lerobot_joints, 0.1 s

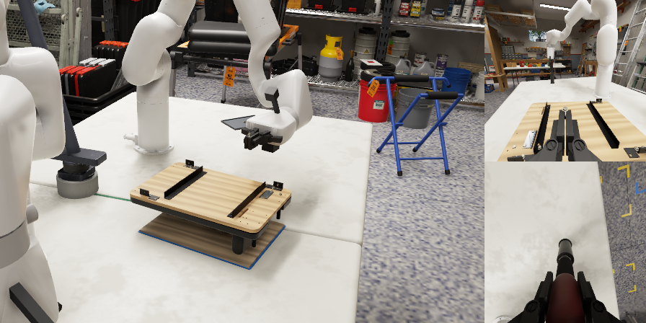R joints -43 5 -8 116 1 58 -36, 374 -709 201, 2 -1 -100, -27 -96 0, 34. L joints 0 25 4 126 80 94 -151, 434 50 185, -26 -97 1, -97 26 0, 2. Camera 670 -1010 610, -22 89 -40, 96 26 5
{"right_j1.pos": -43.3, "right_j2.pos": 4.8, "right_j3.pos": -7.6, "right_j4.pos": 116.2, "right_j5.pos": 1.5, "right_j6.pos": 57.8, "right_j7.pos": -35.9, "right_grip.pos": 38, "left_j1.pos": 0.5, "left_j2.pos": 24.8, "left_j3.pos": 4.4, "left_j4.pos": 126.2, "left_j5.pos": 80.0, "left_j6.pos": 93.7, "left_j7.pos": -151.2, "left_grip.pos": 2}

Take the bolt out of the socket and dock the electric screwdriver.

{"right_j1.pos": -43.3, "right_j2.pos": 4.9, "right_j3.pos": -7.6, "right_j4.pos": 116.5, "right_j5.pos": 1.5, "right_j6.pos": 57.3, "right_j7.pos": -36.0, "right_grip.pos": 0, "left_j1.pos": 0.5, "left_j2.pos": 24.8, "left_j3.pos": 4.4, "left_j4.pos": 126.2, "left_j5.pos": 80.0, "left_j6.pos": 93.8, "left_j7.pos": -151.2, "left_grip.pos": 0}
